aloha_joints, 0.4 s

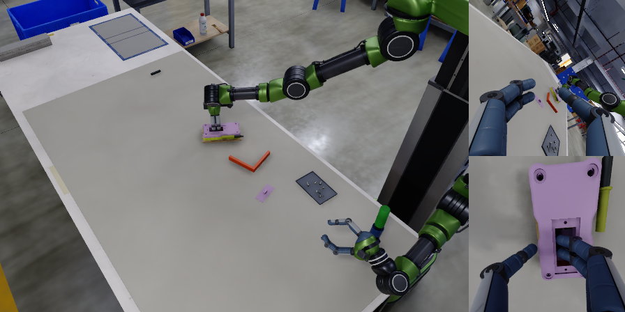R joints 46 50 30 -40 -75 -96, 482 -737 802, -3 3 -100, 52 85 1, 30, tips 0 -24 145, 12 23 146, -12 23 146. L joints 4 12 69 118 -102 39, 577 26 941, 40 -92 -1, -59 -26 76, 36, tips 0 27 146, 12 -26 147, -12 -26 146. Torso joints 596. Base. Camera 1222 373 1995, -42 -55 -73, -79 61 0
[0.069, 0.214, 1.200, 2.065, -1.776, 0.675, 0.28, 0.000, 0.027, 0.146, 0.012, -0.026, 0.147, -0.012, -0.026, 0.146, 0.802, 0.865, 0.530, -0.704, -1.310, -1.679, 0.24, 0.000, -0.024, 0.145, 0.012, 0.023, 0.146, -0.012, 0.023, 0.146, 0.596, 0.000, 0.000, 0.000]

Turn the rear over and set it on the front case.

[0.069, 0.214, 1.199, 2.065, -1.777, 0.674, 0.28, 0.000, 0.027, 0.146, 0.012, -0.026, 0.147, -0.012, -0.025, 0.146, 0.803, 0.851, 0.579, -0.698, -1.335, -1.702, 0.25, 0.000, -0.025, 0.145, 0.012, 0.024, 0.146, -0.012, 0.024, 0.146, 0.596, 0.000, 0.000, 0.000]
